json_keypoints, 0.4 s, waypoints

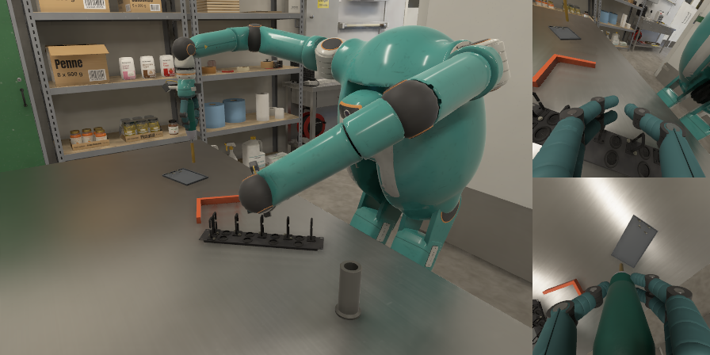R 451 -475 971, 1 -2 -100, -64 -76 1, 26, tips 0 -22 145, 12 20 146, -12 21 146. L 437 -10 862, -53 -71 -47, -85 48 23, 8, tips 0 13 146, 12 -12 147, -12 -12 146. Base. Camera 889 732 1259, -48 -80 -36, -85 52 -2
{"right": {"points": [449.9, -472.7, 1090.6, 465.9, -457.7, 970.4, 436.2, -492.9, 970.9], "thumb": [0.0, -22.4, 145.1], "index": [11.5, 20.1, 146.0], "middle": [-11.5, 21.4, 146.0]}, "left": {"points": [500.3, 75.4, 918.1, 425.3, -3.0, 865.0, 449.0, -16.4, 858.6], "thumb": [0.0, 13.1, 145.6], "index": [11.5, -11.7, 146.7], "middle": [-11.5, -12.3, 146.4]}, "base": [0.0, 0.0, 0.000]}

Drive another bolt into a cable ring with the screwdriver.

{"right": {"points": [453.7, -559.4, 1067.2, 464.1, -549.6, 947.0, 446.7, -575.3, 947.4], "thumb": [0.0, 4.3, 133.4], "index": [11.5, -0.9, 137.2], "middle": [-11.5, -1.4, 136.2]}, "left": {"points": [500.6, 75.7, 919.2, 425.5, -2.6, 866.1, 449.6, -16.2, 859.6], "thumb": [0.0, 13.3, 145.7], "index": [11.5, -11.8, 147.0], "middle": [-11.5, -12.0, 146.3]}, "base": [0.1, 0.1, 0.000]}
